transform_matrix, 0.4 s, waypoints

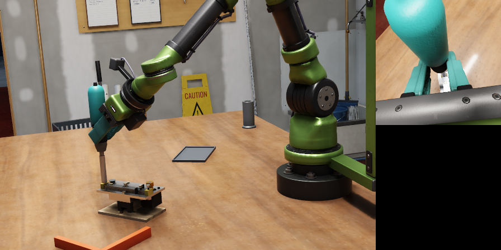R 468 -50 177, 51 -57 -64, -74 -67 0, 30. Camera 561 1185 455, -22 -95 -22, -97 24 -7
matrix: 0.427 -0.744 0.515 0.468 -0.480 -0.669 -0.568 -0.050 0.766 -0.005 -0.642 0.177; gripper: 0.030

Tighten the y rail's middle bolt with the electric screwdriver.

matrix: 0.433 -0.748 0.503 0.470 -0.487 -0.664 -0.568 -0.049 0.758 0.001 -0.652 0.197; gripper: 0.000
